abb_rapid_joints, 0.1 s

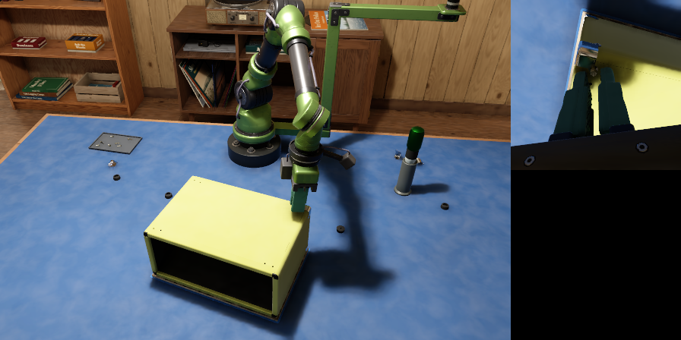R joints -41 26 -26 90 -14 79 73, 416 155 166, 1 -7 -100, 99 17 0, 12. Camera 1140 166 814, -78 -11 -61, -13 99 -1
MoveAbsJ [-41.5,26.1,-25.7,90.3,-14.5,78.6,73.0], vmax, fine, tool0;
g_MoveTo 12.0;

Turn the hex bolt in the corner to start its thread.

MoveAbsJ [-37.6,25.0,-20.2,90.9,-16.1,75.8,51.0], vmax, fine, tool0;
